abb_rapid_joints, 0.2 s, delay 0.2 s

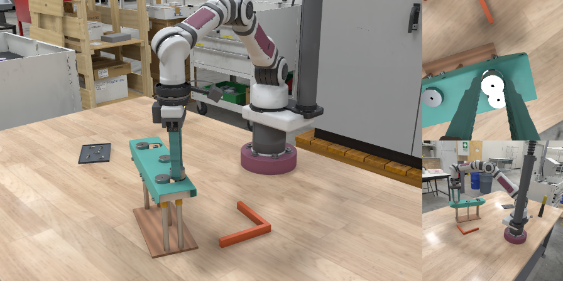R joints -20 45 59 -27 91 38, 483 171 200, -1 0 -100, 71 70 -1, 30. Camera 1021 874 600, -62 -69 -36, -74 67 -2
MoveAbsJ [-19.6,45.1,58.6,-27.0,91.1,37.7], vmax, fine, tool0;
g_MoveTo 30.0;

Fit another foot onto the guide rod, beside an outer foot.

MoveAbsJ [-19.6,45.1,59.5,-26.5,89.9,38.1], vmax, fine, tool0;
g_MoveTo 0.0;
